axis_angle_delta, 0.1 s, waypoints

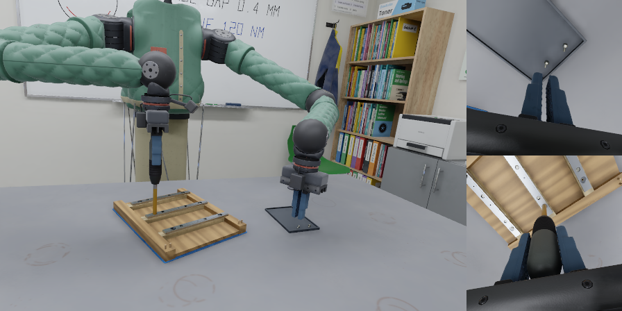R 740 -97 178, 0 0 -100, 100 0 0, 31. L 848 264 49, 1 -3 -100, 87 50 0, 7. Camera 1452 -152 362, -91 33 -23, 33 94 7

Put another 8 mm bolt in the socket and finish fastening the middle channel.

right position: 0.0 0.0 -0.3; rotation: 0.44 -0.43 -0.78 0.4; gripper: 0.0
left position: 0.0 -0.1 0.0; rotation: 0.67 0.28 -0.69 0.1; gripper: 0.9
